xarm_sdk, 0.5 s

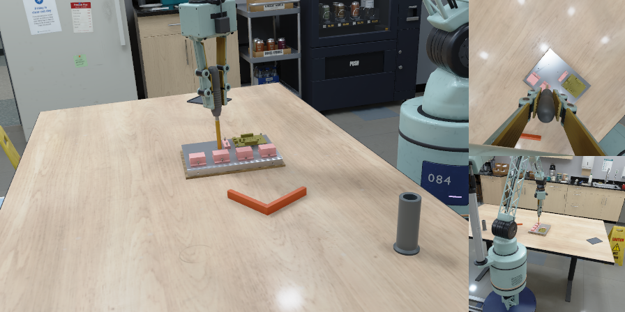R 355 -562 191, 0 0 -100, -93 37 0, 31. Base. Camera 1488 57 550, -83 -42 -38, -43 90 -6
arm.set_servo_cartesian([355.2, -561.6, 191.0, -179.9, 0.1, -111.6])
arm.set_gripper_position(149)
base.move(0.0, 0.0, 0.0)

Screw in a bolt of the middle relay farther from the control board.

arm.set_servo_cartesian([354.3, -563.4, 180.5, -179.9, -0.2, -111.7])
arm.set_gripper_position(2)
base.move(0.1, 0.0, 0.0)
